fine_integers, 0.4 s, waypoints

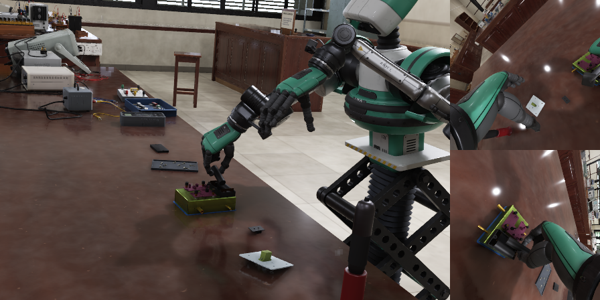R 567 14 90, -15 -37 -92, 99 2 -17, 4, tips 16 33 124, 16 61 125, 7 45 63, -10 43 56, -22 42 51. L 519 295 277, 0 0 -100, -100 0 0, 96, tips 15 12 123, 21 -106 124, 4 -106 125, -13 -107 122, -28 -104 102. Base. Camera 1100 1374 540, -36 -89 -26, -93 36 8
56716,1439,8992,20284,21288,-5712,442,1614,3321,12371,1639,6062,12485,694,4465,6304,-967,4274,5600,-2175,4175,5100,51922,29531,27687,22219,-22179,-65,9600,1504,1200,12308,2110,-10567,12423,397,-10621,12530,-1254,-10690,12154,-2813,-10439,10221,0,0,0

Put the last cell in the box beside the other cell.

56882,1397,7998,20263,21334,-5441,0,1838,4939,11753,1847,4405,11855,692,4467,6296,-977,4296,5584,-2142,4176,5100,51914,29524,27689,22218,-22204,-63,9600,1501,1198,12309,2112,-10566,12423,396,-10620,12530,-1257,-10690,12154,-2814,-10438,10221,0,-8,0
